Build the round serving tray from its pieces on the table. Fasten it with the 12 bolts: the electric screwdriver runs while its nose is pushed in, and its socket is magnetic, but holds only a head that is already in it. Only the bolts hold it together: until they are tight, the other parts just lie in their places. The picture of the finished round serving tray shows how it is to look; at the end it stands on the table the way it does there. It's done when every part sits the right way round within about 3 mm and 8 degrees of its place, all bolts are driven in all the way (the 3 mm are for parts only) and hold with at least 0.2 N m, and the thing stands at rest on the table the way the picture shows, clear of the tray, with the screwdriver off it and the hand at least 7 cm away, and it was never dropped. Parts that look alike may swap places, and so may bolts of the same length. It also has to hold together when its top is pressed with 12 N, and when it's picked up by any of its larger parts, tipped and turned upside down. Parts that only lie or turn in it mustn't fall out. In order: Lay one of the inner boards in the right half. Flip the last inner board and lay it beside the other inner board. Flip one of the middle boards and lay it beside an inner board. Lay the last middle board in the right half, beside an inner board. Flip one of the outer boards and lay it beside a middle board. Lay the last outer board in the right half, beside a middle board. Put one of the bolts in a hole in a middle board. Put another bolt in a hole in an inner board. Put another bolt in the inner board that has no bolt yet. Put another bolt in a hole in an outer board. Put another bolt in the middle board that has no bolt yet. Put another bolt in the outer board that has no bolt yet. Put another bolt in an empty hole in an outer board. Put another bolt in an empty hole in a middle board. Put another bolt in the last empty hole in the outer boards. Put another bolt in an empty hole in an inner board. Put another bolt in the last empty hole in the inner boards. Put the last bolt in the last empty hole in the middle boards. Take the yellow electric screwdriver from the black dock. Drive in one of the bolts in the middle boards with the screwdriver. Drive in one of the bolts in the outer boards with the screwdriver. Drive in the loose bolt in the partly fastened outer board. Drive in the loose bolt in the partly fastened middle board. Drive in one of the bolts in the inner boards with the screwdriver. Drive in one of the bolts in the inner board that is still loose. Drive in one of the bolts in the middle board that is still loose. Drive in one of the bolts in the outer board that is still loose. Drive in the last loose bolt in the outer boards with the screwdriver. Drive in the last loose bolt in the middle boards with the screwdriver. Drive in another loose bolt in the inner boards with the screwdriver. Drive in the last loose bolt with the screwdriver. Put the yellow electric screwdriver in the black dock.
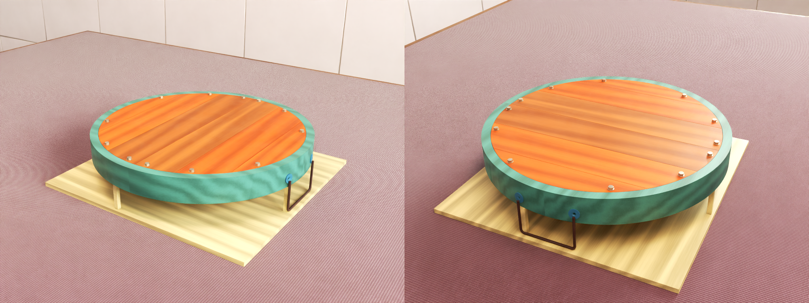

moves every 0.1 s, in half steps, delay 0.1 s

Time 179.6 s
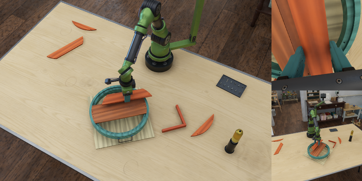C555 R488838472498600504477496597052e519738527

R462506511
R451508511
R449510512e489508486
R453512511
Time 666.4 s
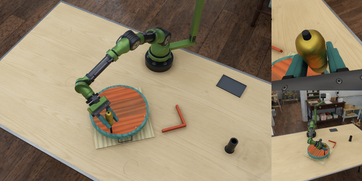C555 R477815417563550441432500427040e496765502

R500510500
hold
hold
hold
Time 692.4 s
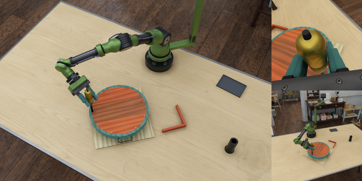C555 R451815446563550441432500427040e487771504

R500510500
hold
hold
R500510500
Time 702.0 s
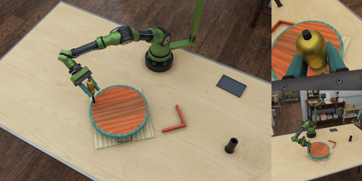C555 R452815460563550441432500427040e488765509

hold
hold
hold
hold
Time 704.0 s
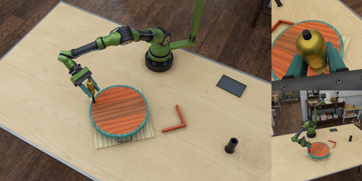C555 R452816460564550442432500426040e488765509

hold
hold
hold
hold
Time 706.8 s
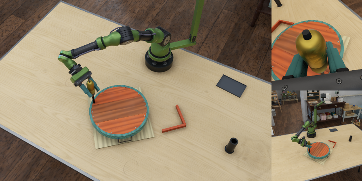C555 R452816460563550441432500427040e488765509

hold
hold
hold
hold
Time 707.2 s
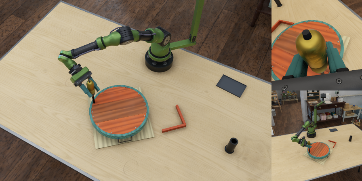C555 R452816460563550441432500427040e488765509

hold
hold
hold
hold
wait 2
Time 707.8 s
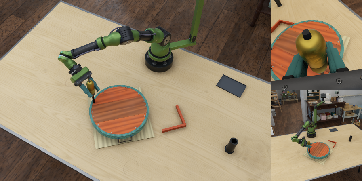C555 R452816460563550441432500427040e488765509

hold
hold
hold
hold
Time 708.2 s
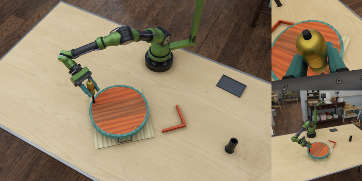C555 R452816460563550441432500427040e488765509

hold
hold
hold
hold
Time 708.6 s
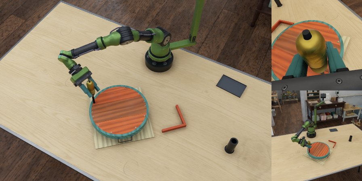C555 R452816460563550441432500427040e488765509

hold
hold
hold
hold
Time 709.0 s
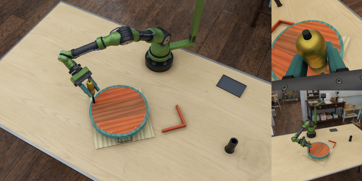C555 R452816460563550441432500427040e488765509

hold
hold
hold
hold
hold
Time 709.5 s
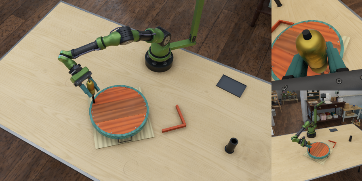C555 R452816460563550441432500427040e488765509

hold
hold
hold
hold
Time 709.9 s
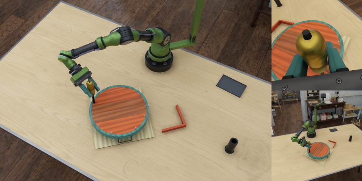C555 R452816460563550441432500427040e488765509

hold
hold
hold
hold
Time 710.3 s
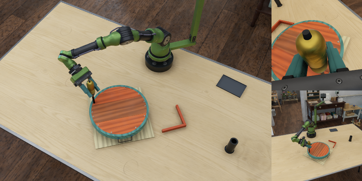C555 R452816460563550441432500427040e488765509

hold
hold
R500498500
R500484500
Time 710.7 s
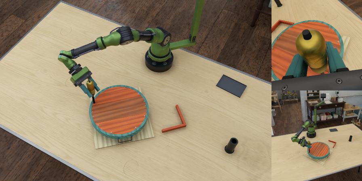C555 R452816460563550441432500427040e488765509

R506474507
R513462520
R528472541e529464512
R541486562
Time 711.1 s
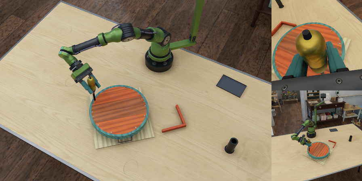C555 R454810463563550441432500427040e490761511

R545494568
R538496559
R526506539
R513518520
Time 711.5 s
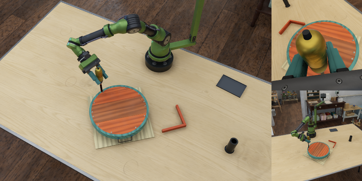C555 R462810476563550441431500427040e498751516

R504520507
R500514502
R498508500
R498508500e500508490
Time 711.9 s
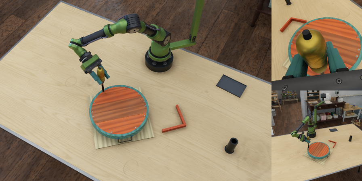C555 R463813477563550441432500427040e497752516

R498508500
R500508500
R500508500
R500510500
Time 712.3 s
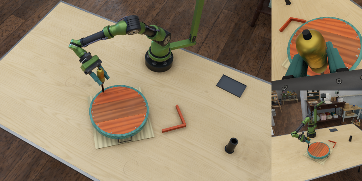C555 R463814477563550441432500427040e497753514

R500510500
hold
R500510502
hold
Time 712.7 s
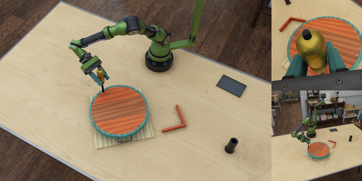C555 R463814477563550441432500427040e497753514

hold
hold
hold
hold
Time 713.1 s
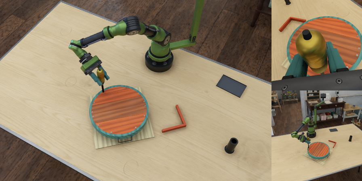C555 R463815477563550441432500427040e497753514

R502508500
R502510500
hold
hold
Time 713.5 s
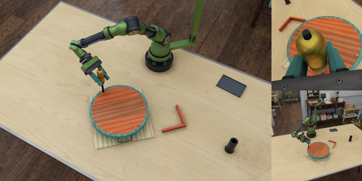C555 R463815477563550441432500427040e497753514

hold
R500508502
hold
hold
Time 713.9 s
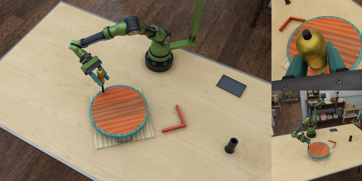C555 R463815477563550441432500427040e497754514

hold
hold
hold
R502508501
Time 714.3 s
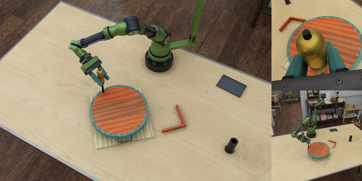C555 R463815477563550441432500427040e497754514

hold
hold
R500508500
R500510500
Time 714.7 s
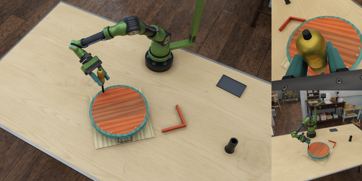C555 R463815477563550441432499427040e497753514

hold
hold
hold
R502508501
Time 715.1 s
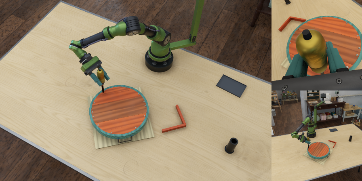C555 R463815477563550441432500427040e497754514

hold
hold
hold
R500510500
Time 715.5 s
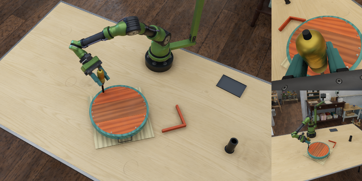C555 R463815477563550441432500427040e497754514

hold
hold
hold
hold
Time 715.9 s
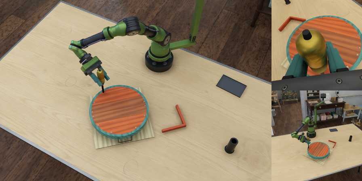C555 R463816477563550441432500427040e497754514

hold
R502508501
hold
R500510502
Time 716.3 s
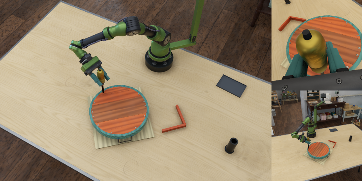C555 R463816477563550441432500427040e497754514

hold
hold
hold
hold
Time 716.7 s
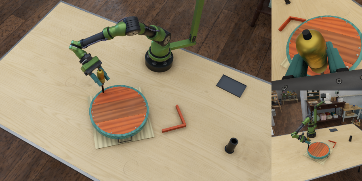C555 R463816477563550441432500427040e496754514

hold
hold
hold
hold
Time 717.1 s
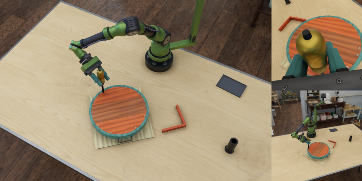C555 R463816477563550441432500427040e496754514

hold
hold
hold
hold
hold
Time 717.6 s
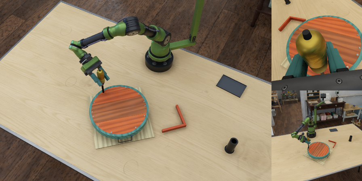C555 R463816477563550441432500427040e496754514

hold
hold
hold
hold
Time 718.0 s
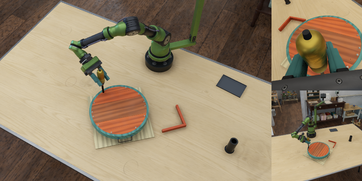C555 R463816477563550441432500427040e496754514

hold
hold
hold
hold
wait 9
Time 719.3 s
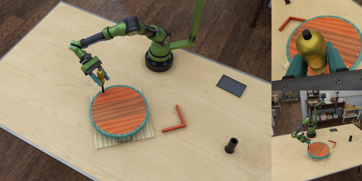C555 R463816477563550441432500427040e496754514

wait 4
R500502500
R500490500
R507478503
R520470506
R539470509
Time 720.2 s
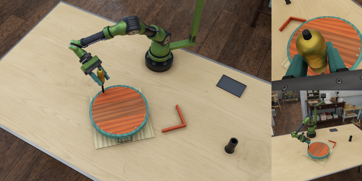C555 R464813477563550441432499427040e499751515

R565482516
R585490519
R596494523
R591496522
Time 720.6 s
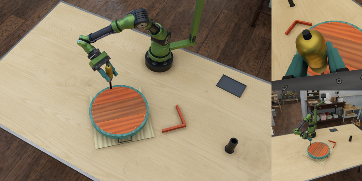C555 R478810481563550441431499427040e512742521

R576498517
R552502511
R526512506
R507518504
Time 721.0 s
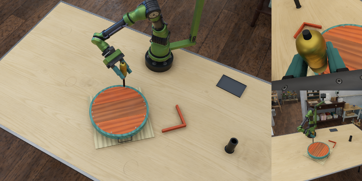C555 R492810484563550441432500427040e520738527

R500516502
R500510500
R500506500
R500506500
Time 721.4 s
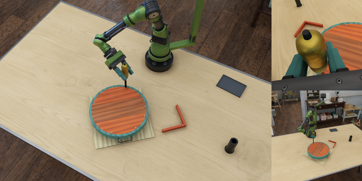C555 R493813484563550441432500427040e519738525

R500508500
R498508500
R498510500
R500510502
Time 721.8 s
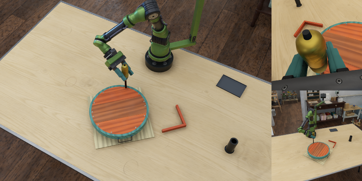C555 R493814484563550441432500427040e518739524

R500510502
R500508500
R500508500
hold
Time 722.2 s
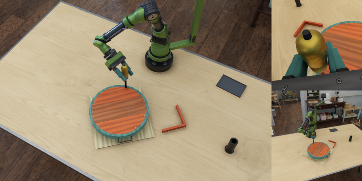C555 R493815484563550441432500427040e518739524

R502508500
hold
hold
R500508502
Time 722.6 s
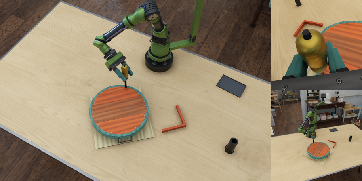C555 R493815484563550441432500427040e518739524

hold
R500510502
hold
hold
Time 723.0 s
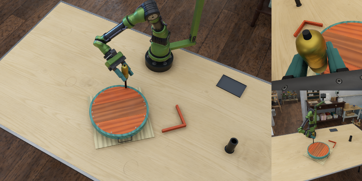C555 R493815484563550441432500427040e518739524

hold
hold
hold
hold
